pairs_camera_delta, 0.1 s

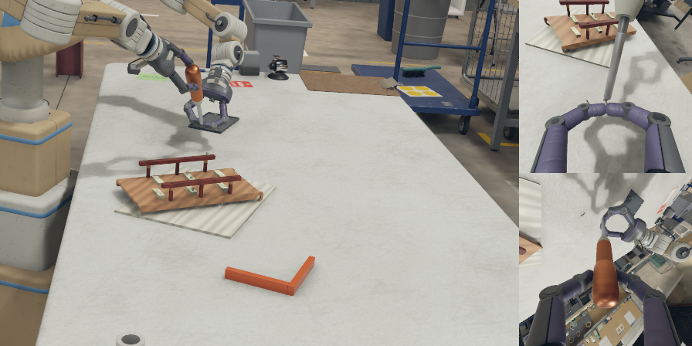R -153 -219 1964, 53 33 78, -14 -88 46, 29, tips 0 -24 145, 0 22 146. L -145 -113 2132, -26 85 -46, -95 -31 -3, 0, tips 0 8 128, 0 -6 129. Base. Camera 739, 9 -93 -36

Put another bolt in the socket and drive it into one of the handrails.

R: position x=+0 y=-1 z=+0 rotation rx=+0.1 ry=+0.0 rz=+0.0 grip=-15 thumb thumb_x=+0 thumb_y=+24 thumb_z=-10 index index_x=+0 index_y=-33 index_z=-15 | L: position x=+0 y=-2 z=-1 rotation rx=-0.1 ry=+0.0 rz=+0.0 thumb thumb_x=+0 thumb_y=-5 thumb_z=-3 index index_x=+0 index_y=+9 index_z=-6 | base forward=+0 left=+0 turn_left=+0.0
